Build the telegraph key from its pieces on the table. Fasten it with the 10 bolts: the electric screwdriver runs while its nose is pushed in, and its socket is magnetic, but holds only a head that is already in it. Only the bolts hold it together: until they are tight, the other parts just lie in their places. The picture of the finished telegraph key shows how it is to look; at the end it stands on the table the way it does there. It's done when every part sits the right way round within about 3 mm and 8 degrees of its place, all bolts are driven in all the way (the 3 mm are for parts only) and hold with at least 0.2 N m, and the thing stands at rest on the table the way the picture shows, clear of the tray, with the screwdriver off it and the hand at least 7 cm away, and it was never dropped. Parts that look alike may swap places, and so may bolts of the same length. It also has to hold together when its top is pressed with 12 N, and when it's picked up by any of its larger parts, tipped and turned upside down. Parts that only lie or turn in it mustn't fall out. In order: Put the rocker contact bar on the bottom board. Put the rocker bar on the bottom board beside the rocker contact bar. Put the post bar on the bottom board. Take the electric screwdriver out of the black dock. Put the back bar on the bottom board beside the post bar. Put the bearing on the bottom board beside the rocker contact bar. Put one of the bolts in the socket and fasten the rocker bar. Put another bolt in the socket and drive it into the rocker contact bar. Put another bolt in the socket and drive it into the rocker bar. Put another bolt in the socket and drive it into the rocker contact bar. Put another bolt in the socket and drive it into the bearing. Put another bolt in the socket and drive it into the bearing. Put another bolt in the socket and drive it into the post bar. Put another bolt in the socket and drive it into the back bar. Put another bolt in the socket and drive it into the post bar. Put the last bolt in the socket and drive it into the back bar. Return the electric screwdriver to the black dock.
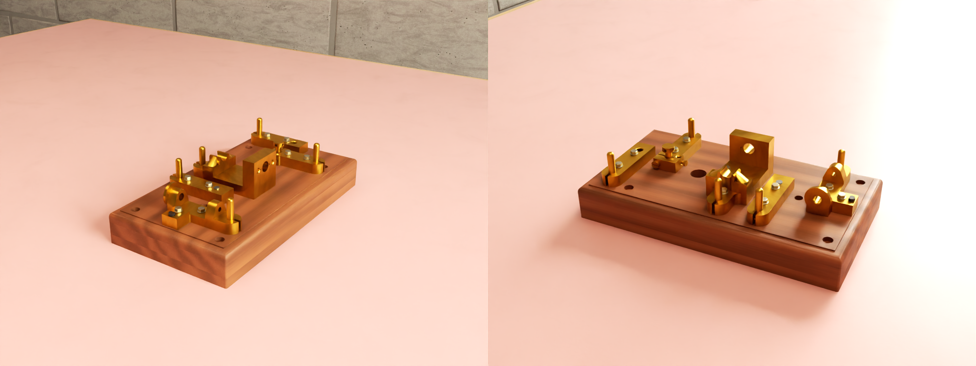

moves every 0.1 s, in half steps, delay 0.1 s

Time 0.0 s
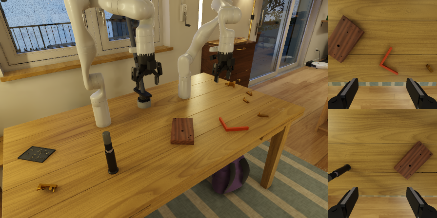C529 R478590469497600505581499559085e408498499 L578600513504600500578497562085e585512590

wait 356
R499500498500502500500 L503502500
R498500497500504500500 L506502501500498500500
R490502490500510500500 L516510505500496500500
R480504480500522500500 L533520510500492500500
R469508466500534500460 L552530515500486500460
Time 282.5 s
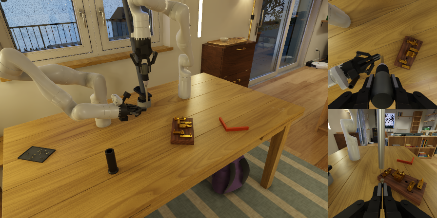C529 R471627489580520556557497418002e351552443 L475577492504600498595497530031e518518554

L495502494
hold
hold
hold
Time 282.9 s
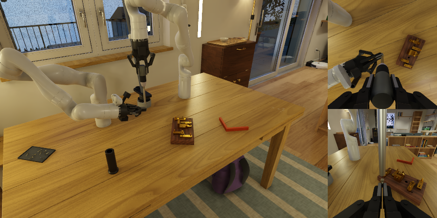C529 R471627489581520556557497418002e351552443 L473578490504600498595497530031e516520552

hold
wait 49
L500502500
L501506502
L501510502
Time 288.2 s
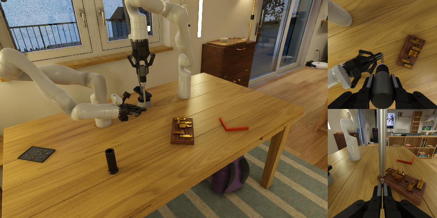C529 R471627489581520556557497418002e351552443 L474578490504600498595497530031e516520552

L502510499
R500498500 L502510499
L502508499
L500504500
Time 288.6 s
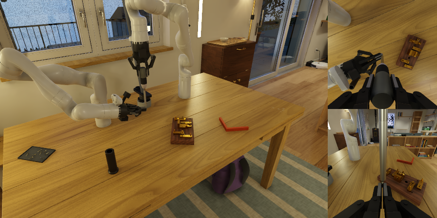C529 R471627489581520556557497418002e351552443 L474581490504600498595497530031e517519552

L498502501
L498504501
hold
hold
hold
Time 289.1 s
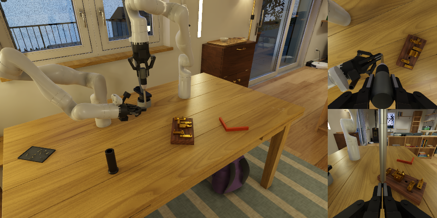C529 R471627489581521556557497418002e351552443 L474581490504600497595497530031e518519553

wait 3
L501502502
L500502503
L498500501
L496500498503500500500
L499502496
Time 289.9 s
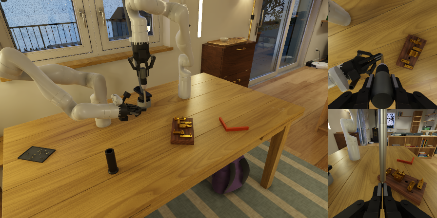C529 R471627489580521556557497418002e351552443 L474581490504600497595497530031e518519553

L503502498
hold
L501502502500494500500e496492511
L500502500500472500500
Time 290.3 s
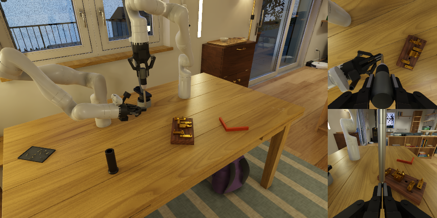C529 R471627489581521556557497418002e351552443 L474581490503600498595497530031e518519552

L499502498499452498500
L499502498500440500500e474496515
L500504500500434500500e463494524
L500502500500432500500e461494525
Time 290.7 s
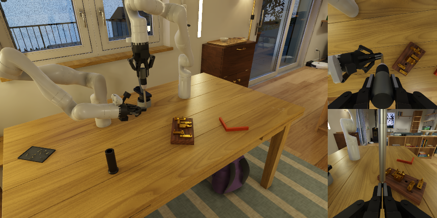C529 R471627489580521556557497418002e351552443 L474581490504600500582497557031e514518554

L500504500500432500500e460498521
L500502500500430500500e459500519
L500502500499432498500e458502518
L498502501499436498500
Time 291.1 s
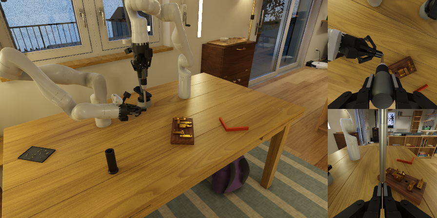C529 R471627489580521556557497418001e351552443 L473581490503600502543497590031e506518559

L500504500500442500500
L500504500500464500500
L500504500502492499500
L500504500502512499500
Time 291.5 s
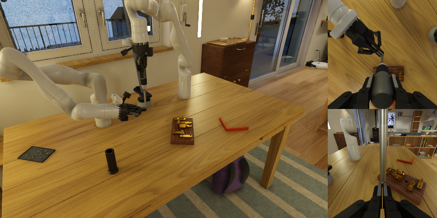C529 R471627489580521556557497418001e351552443 L473581491502600502506497600031e502518560

L501504502500518500500
L501504502500518500500
L500504500500518500500
L500506500502514499500
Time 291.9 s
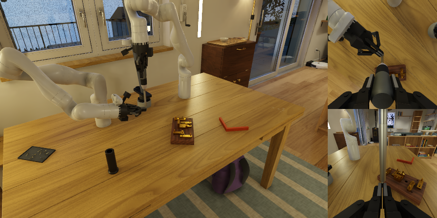C529 R471627489580521556557497418001e351552443 L473581491503600502516498599031e503518561

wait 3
L500504500
hold
L501504502
L505504504
